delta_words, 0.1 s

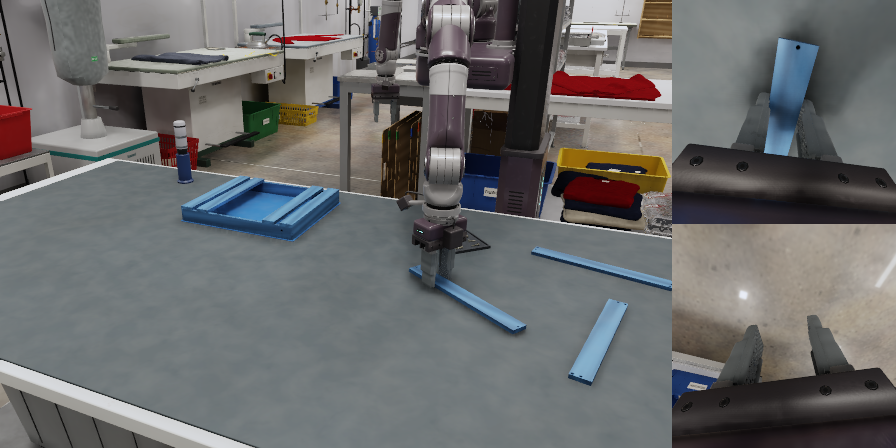R 175 432 2055, 0 100 0, -99 0 -11, 50. L 195 516 981, 0 100 0, 84 0 54, 32. Base. Camera 532, 0 38 92, 100 0 0

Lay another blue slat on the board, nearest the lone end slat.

R right 0 L left 1 up 10 away 1 close 10 B500500500
